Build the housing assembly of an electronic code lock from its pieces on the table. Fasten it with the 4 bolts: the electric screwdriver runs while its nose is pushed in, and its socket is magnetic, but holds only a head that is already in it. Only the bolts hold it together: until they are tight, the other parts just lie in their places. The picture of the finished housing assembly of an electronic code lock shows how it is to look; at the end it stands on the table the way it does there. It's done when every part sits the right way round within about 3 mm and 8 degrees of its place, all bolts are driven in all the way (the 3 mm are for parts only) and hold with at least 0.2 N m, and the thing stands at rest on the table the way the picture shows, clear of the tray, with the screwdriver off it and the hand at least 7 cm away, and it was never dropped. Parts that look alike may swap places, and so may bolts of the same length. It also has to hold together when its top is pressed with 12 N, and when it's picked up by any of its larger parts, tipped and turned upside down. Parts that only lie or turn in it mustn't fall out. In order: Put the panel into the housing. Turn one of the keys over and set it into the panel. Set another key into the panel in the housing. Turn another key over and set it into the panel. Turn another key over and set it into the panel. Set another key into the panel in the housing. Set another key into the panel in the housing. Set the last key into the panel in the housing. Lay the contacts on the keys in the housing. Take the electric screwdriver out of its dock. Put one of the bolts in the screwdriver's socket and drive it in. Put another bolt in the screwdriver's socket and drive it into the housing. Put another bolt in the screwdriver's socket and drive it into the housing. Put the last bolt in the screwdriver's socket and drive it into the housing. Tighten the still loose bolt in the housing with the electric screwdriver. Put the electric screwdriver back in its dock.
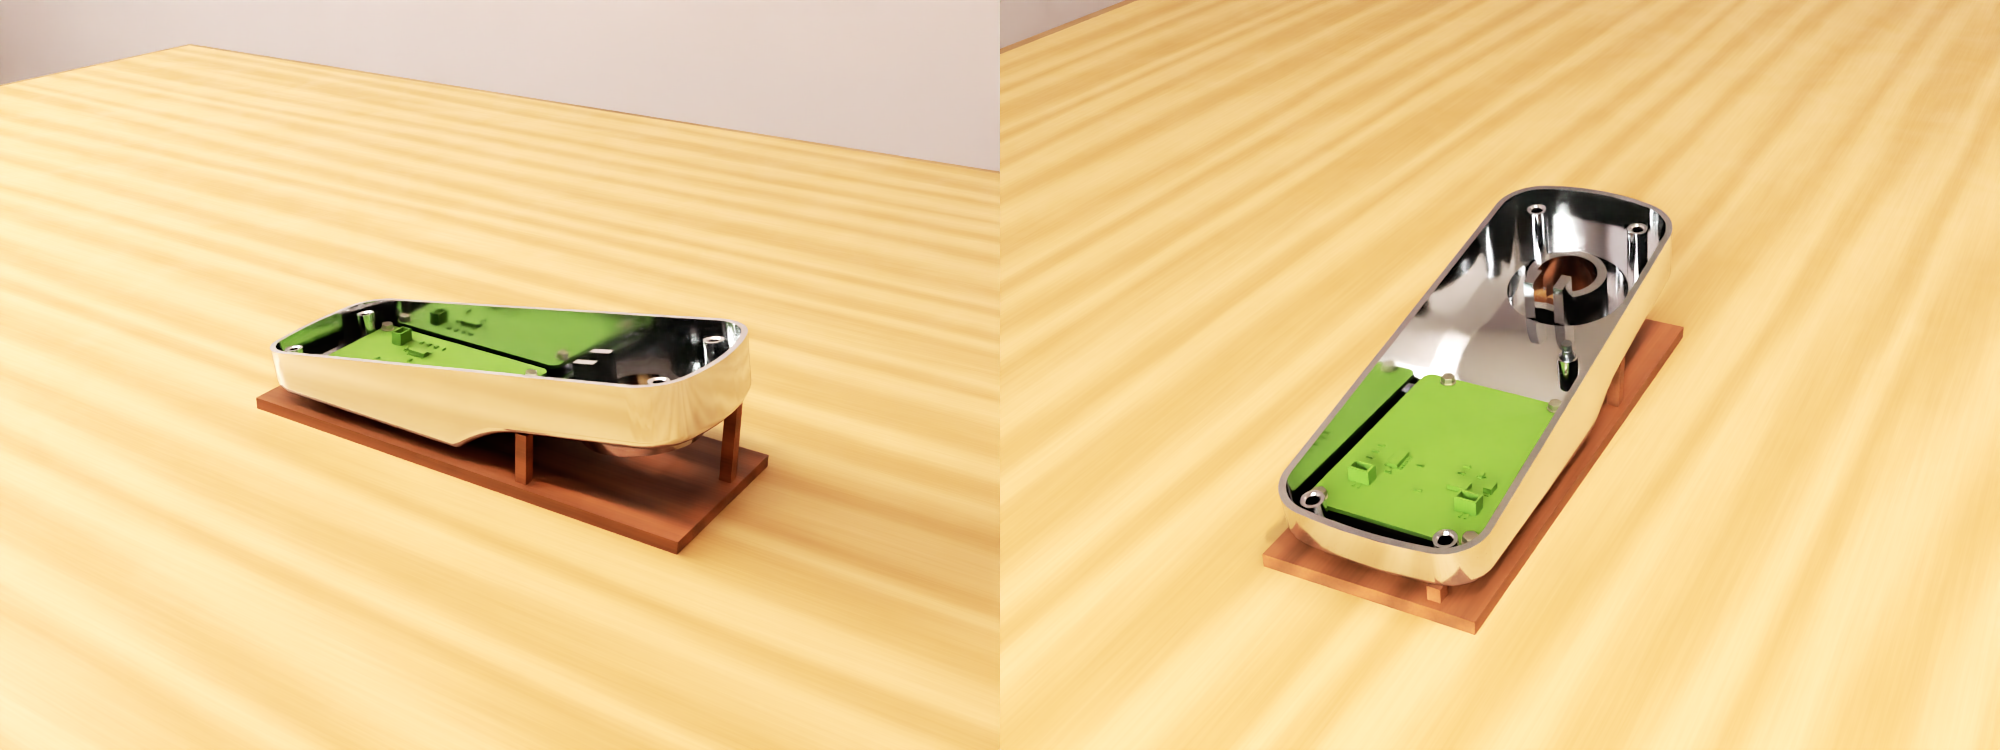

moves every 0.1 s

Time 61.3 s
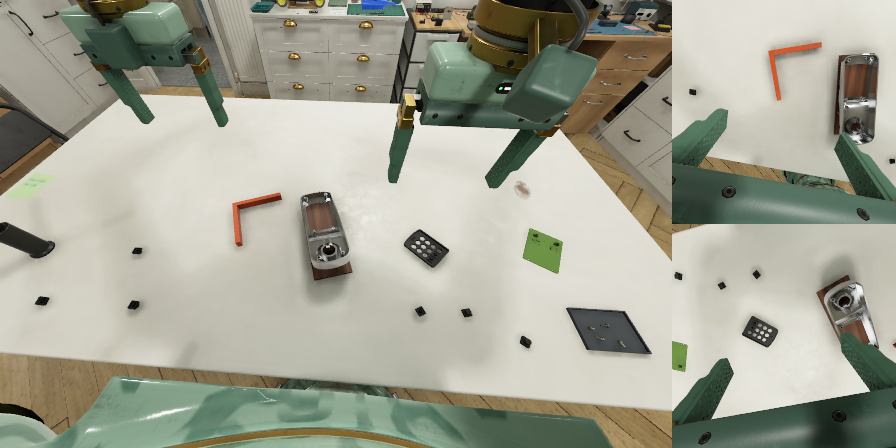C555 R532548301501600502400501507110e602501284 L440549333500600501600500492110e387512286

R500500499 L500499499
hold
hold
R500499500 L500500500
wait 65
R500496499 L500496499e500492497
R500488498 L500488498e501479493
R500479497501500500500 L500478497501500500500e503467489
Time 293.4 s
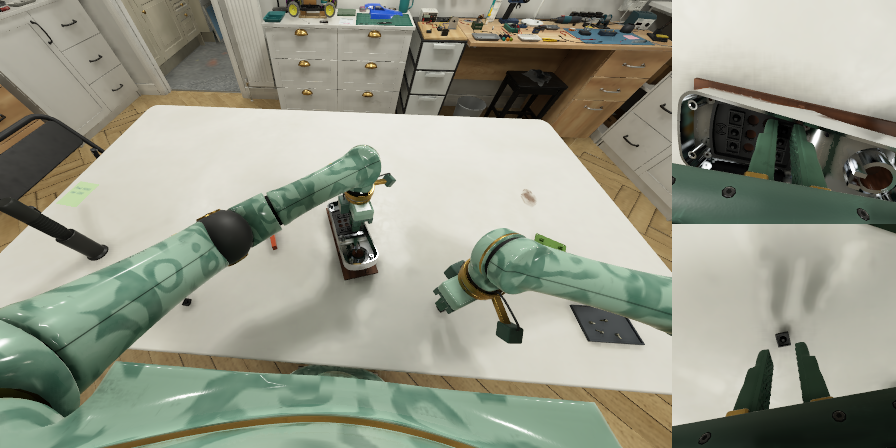C555 R561627286500600502408501461024e627565257 L512631340501600500521500402015e453579298

hold
L500501499
L500501499
L500502499
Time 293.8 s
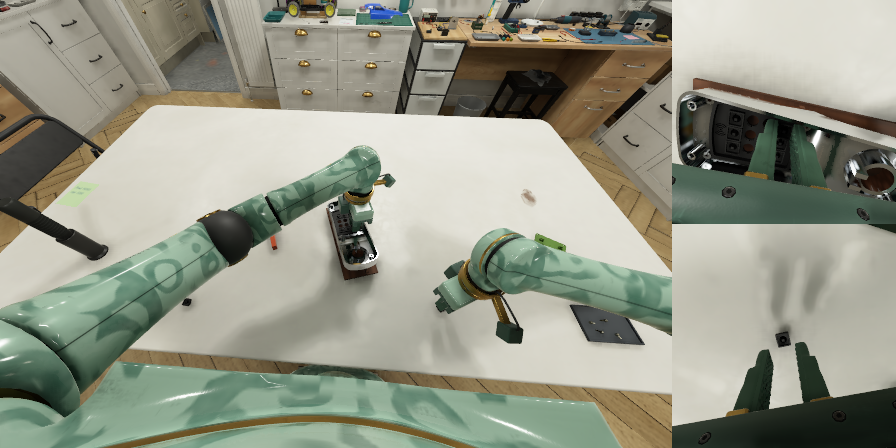C555 R561627286500600502408501461024e627565257 L512632340502600500521500402015e453579298

hold
L501501499500500500500
hold
L500500500
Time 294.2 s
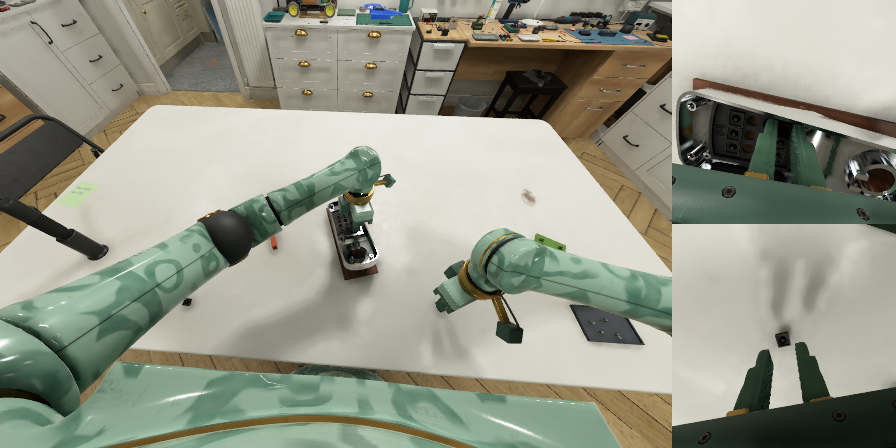C555 R561627286500600502408501461024e627565257 L512632340501600500521500402015e453579298

hold
hold
L500499499
hold
hold
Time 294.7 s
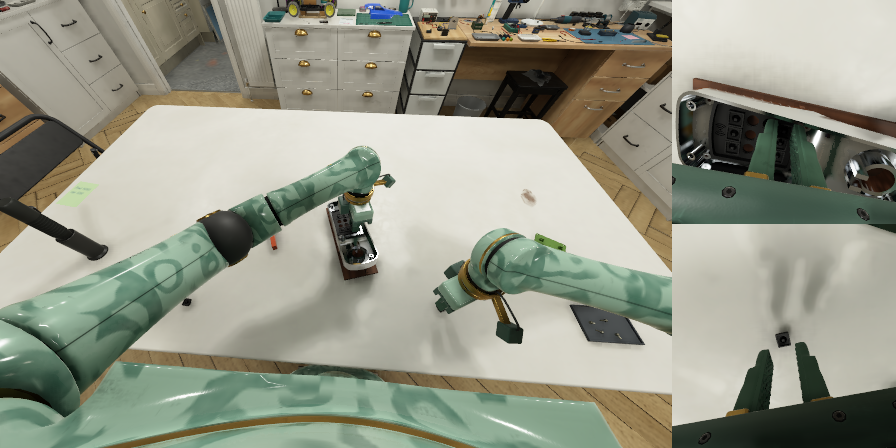C555 R561627286500600502408501461024e627565257 L512632340501600500521500402015e452579298

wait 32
L501498499
hold
L501498499
hold
L501499499
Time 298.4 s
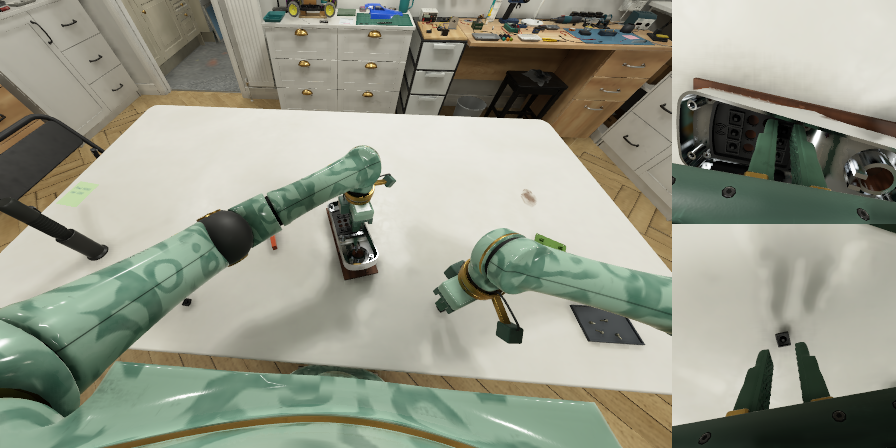C555 R561627286500600502408501461024e627565257 L512632340501600500521500402015e453579298

L501500499
L501501499
hold
L501501499
L501501499
hold
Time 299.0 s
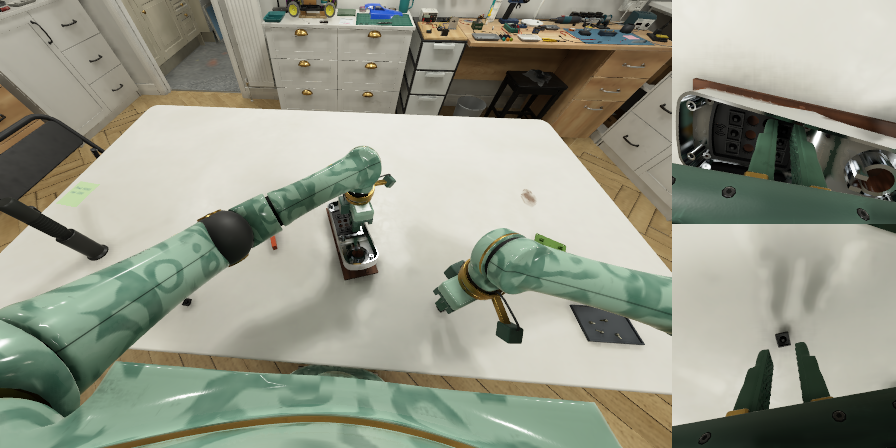C555 R561627286500600502408501461024e627565257 L512632340501600500521500402015e453579298

hold
L500500500500500500500
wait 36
L501499499
hold
L501498499
L501497499500500499500
hold
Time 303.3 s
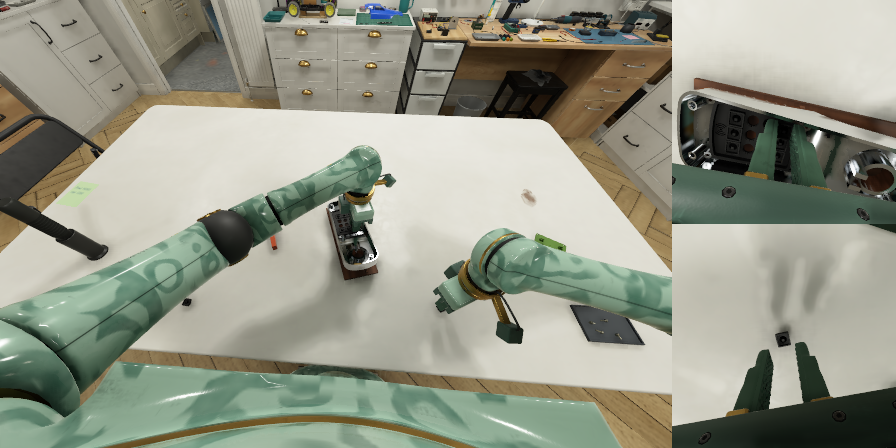C555 R561627286500600502408501461024e627565257 L512632340501600500521500402015e453579298

L501499499
L501501499
hold
L501501499
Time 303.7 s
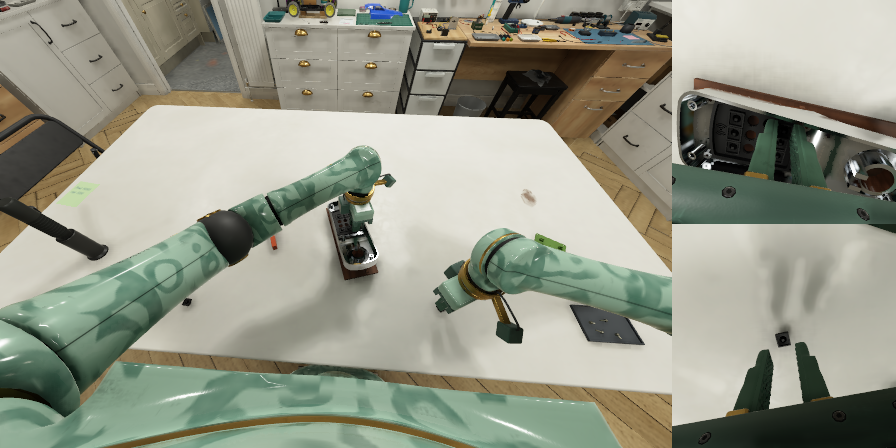C555 R561627286500600502408501461024e627565257 L512632340501600501521500402015e453579298

L501501499
hold
L501501499
hold
hold
L501500499
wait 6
